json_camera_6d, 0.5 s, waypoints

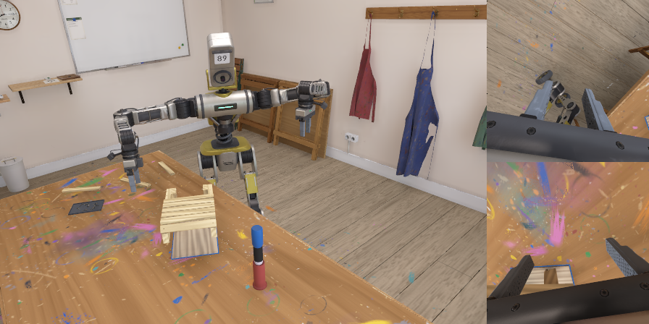R -460 97 1507, 10 96 26, -14 -25 96, 110. L 290 -141 1654, 6 91 42, -58 37 -73, 46. Base. Camera 868, -6 -91 -42
{"right": {"position": [-0.460, 0.097, 1.507], "rotation": [-0.985, 0.129, -0.112, -0.141, -0.247, 0.959], "gripper": 0.110}, "left": {"position": [0.290, -0.141, 1.654], "rotation": [0.814, 0.202, -0.544, -0.578, 0.374, -0.726], "gripper": 0.046}, "base": [0.000, 0.000, 0.000]}

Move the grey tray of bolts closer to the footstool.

{"right": {"position": [-0.626, 0.110, 1.600], "rotation": [-0.983, 0.129, -0.128, -0.166, -0.347, 0.923], "gripper": 0.110}, "left": {"position": [0.290, -0.141, 1.654], "rotation": [0.814, 0.202, -0.544, -0.578, 0.374, -0.725], "gripper": 0.046}, "base": [0.000, 0.000, 0.000]}
